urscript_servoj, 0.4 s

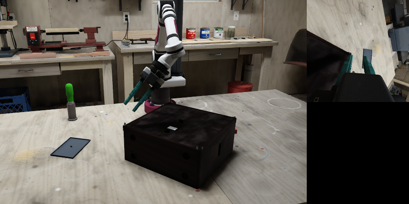R joints 10 33 89 -68 68 22, 447 -236 217, 4 -66 -75, -39 -70 59, 27. Camera 1333 -389 553, -91 24 -34, 26 97 0
servoj([0.1707, 0.5839, 1.5517, -1.1884, 1.1876, 0.3775])
rq_move(169)

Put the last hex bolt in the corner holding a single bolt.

servoj([0.3605, 0.6637, 1.3663, -0.9929, 1.2988, 0.5942])
rq_move(175)
